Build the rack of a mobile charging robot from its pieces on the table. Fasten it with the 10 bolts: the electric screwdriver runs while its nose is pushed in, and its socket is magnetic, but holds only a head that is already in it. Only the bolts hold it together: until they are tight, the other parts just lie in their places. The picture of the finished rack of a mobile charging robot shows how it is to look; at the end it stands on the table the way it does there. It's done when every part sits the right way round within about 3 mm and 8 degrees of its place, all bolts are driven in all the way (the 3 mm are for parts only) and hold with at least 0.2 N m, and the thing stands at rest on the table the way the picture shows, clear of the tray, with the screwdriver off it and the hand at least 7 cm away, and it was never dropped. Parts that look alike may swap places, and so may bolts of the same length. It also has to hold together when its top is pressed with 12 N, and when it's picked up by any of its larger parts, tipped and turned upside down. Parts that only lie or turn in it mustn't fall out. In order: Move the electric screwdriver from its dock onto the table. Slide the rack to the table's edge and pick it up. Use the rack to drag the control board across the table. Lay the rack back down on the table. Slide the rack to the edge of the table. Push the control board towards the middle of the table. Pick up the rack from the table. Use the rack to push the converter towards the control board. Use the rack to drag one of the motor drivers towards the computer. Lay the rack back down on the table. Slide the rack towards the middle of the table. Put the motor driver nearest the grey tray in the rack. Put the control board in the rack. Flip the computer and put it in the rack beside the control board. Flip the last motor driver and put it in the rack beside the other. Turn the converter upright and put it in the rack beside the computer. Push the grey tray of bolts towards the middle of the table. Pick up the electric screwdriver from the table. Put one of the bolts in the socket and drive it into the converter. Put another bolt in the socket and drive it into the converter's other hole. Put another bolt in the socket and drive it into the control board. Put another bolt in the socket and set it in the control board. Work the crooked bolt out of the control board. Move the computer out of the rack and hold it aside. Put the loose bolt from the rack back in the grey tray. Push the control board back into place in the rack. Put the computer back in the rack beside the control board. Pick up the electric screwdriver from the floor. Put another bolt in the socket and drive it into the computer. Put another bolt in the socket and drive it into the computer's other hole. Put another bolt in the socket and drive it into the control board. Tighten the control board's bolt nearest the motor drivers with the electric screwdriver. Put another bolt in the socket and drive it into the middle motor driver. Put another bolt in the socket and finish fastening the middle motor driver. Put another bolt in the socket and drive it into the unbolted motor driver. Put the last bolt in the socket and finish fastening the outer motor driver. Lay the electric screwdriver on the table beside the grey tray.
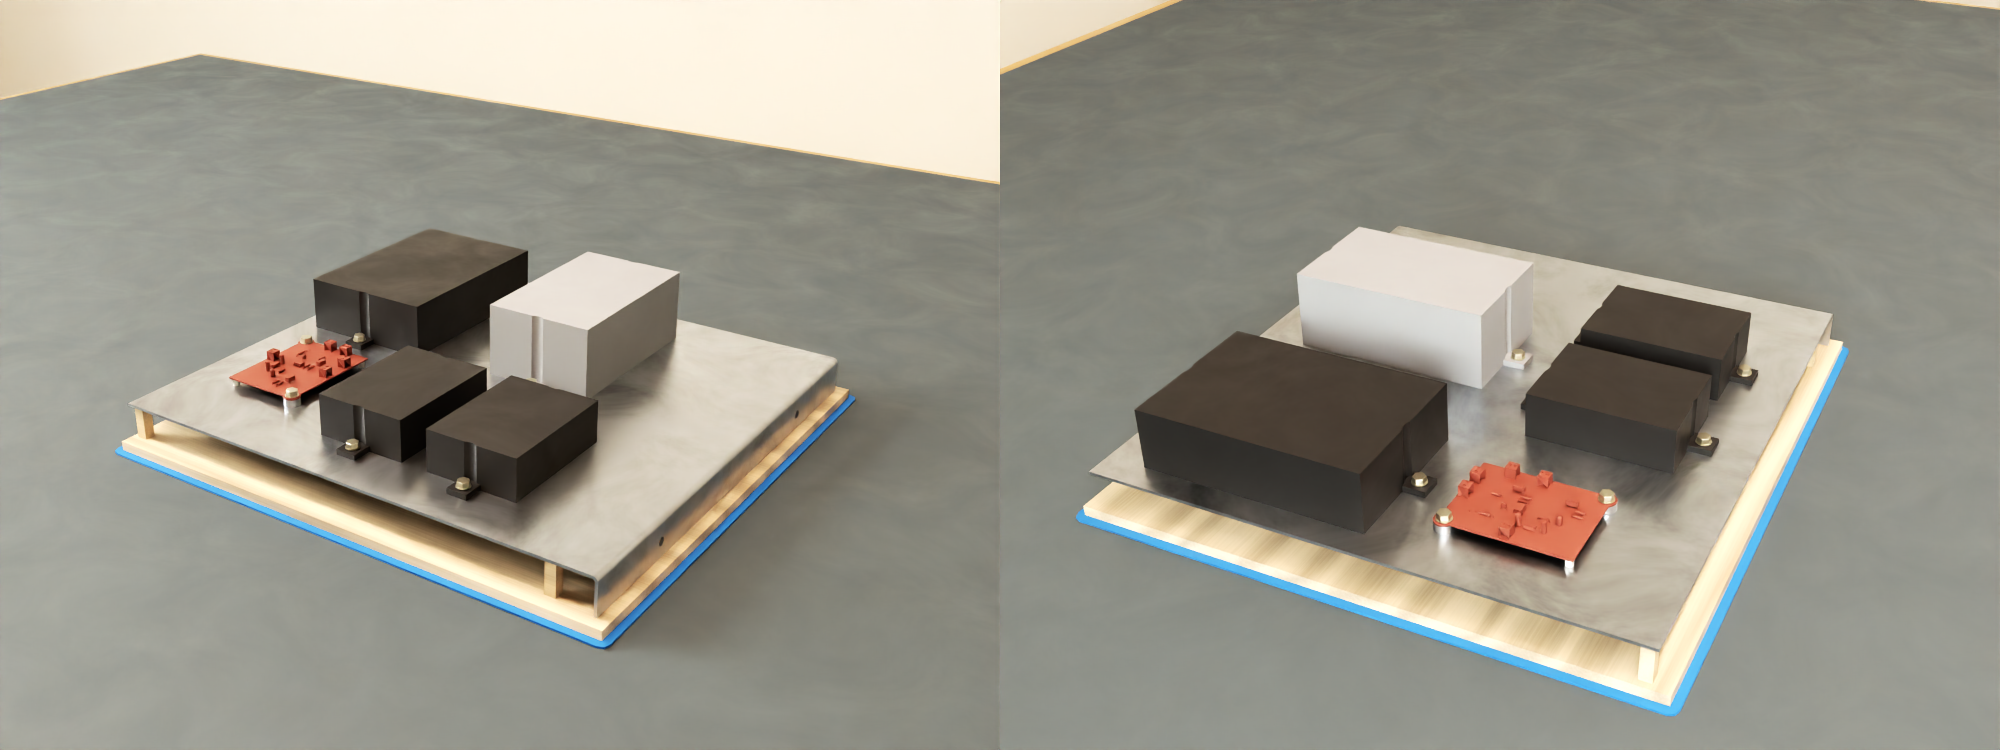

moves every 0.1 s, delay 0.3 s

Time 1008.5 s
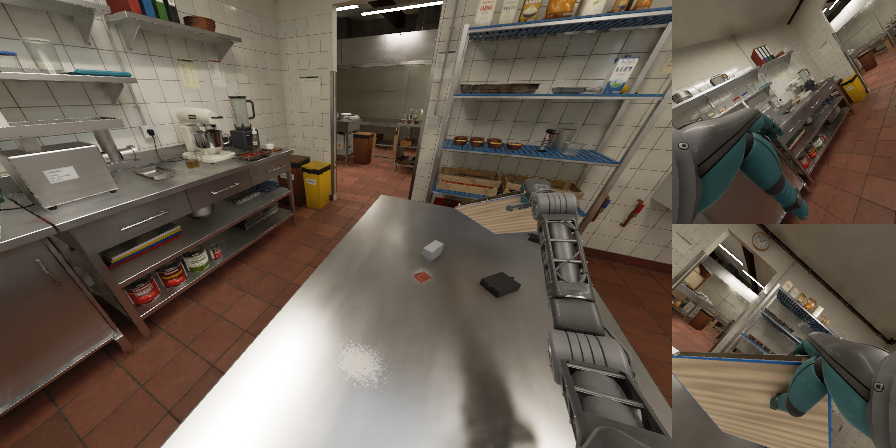C530 R664577428536571560529430565019t515522625i521555625m505555625r488555621e617605308 L386567258479587545535550421096t515512623i522394624m504394625r488393622e407558128 E454530

R522498493503501499500
R515497496
hold
hold
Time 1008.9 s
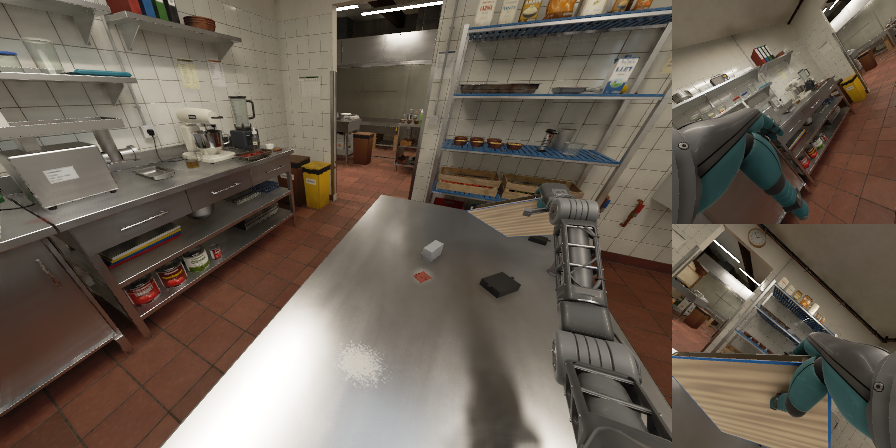C530 R676579424538570560530429564019t515521625i521555625m505555624r488555621e618604307 L386567258479587545535550421096t515512623i522394624m504394625r488393622e407558128 E454530

R500495501
hold
hold
hold
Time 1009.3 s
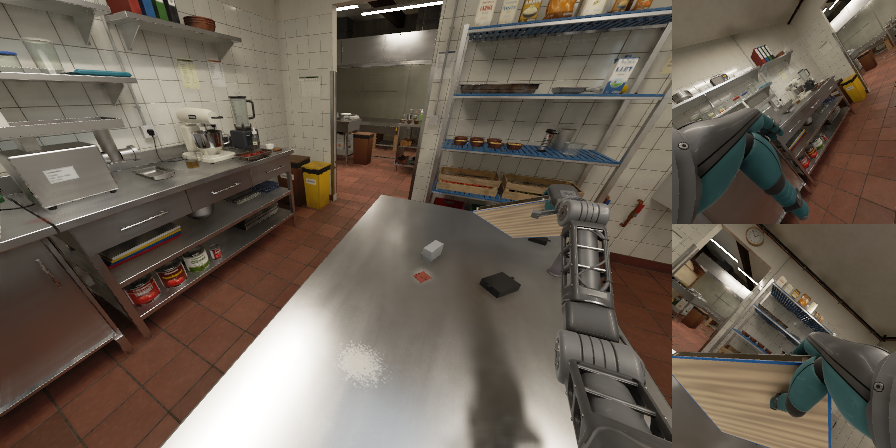C530 R679579423538570560530429564019t515521625i521555625m505555624r488555621e619604307 L386567258479587545535550421096t515512623i522394624m504394625r488393622e407558128 E454530

hold
hold
Rt504548478
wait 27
Rt505548478
hold
hold
hold
hold
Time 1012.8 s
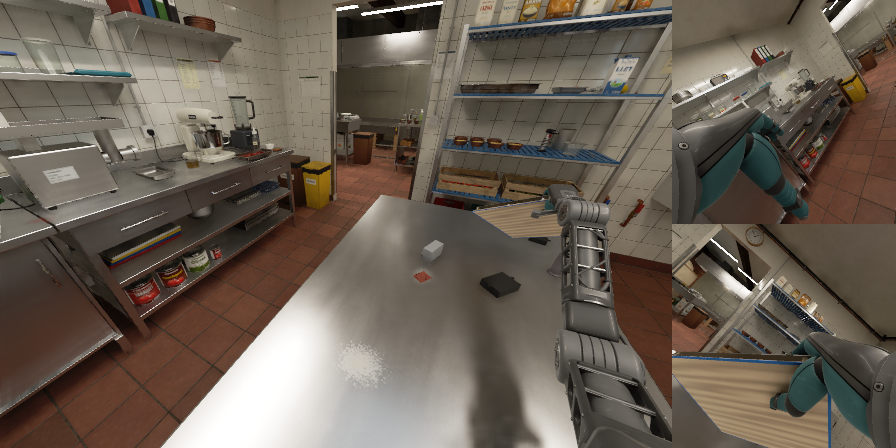C530 R679579423538570560530429564019t516521625i521555625m505555624r488554621e619604307 L386567258478587545535550421096t515512623i522394624m504394625r488393622e407558128 E454530

R501496501
R502500501500500500500t504548478
R503505501498500501500
R504509500496499502500
R505510500496499502500
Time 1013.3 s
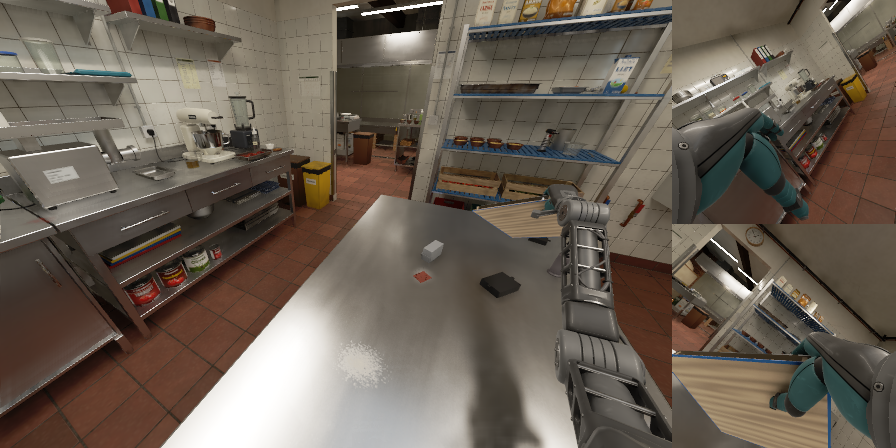C530 R680579423538570560530429564019t516521625i521555625m505555624r488554621e619604307 L386567258478587545535550421096t515512623i522394624m504394625r488393622e407558128 E454530

R504510500497500501500
R503509501499500500500
R501507501500500500500r500495498
R501504501500500501500
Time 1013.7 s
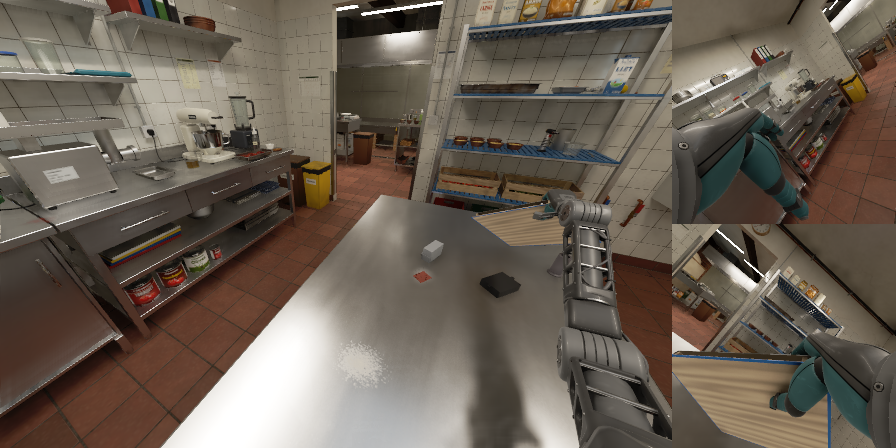C530 R681585422534576555533436569019t516521625i521555625m505555624r488554621e619602307 L386567258478587545535550421096t515512623i522394624m504394625r488393622e407558128 E454530

R501500501500500500500
hold
hold
R500498501t503548478r501494498
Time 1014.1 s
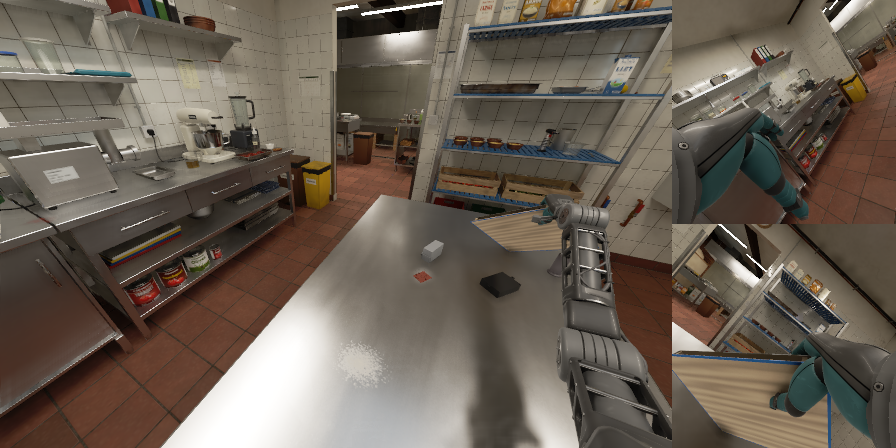C530 R681589422533578553534438571019t516522625i521555625m505555624r487554621e619603307 L386567258478587545535550421096t515512623i522394624m504394625r488393622e407558128 E454530

hold
hold
hold
hold
hold
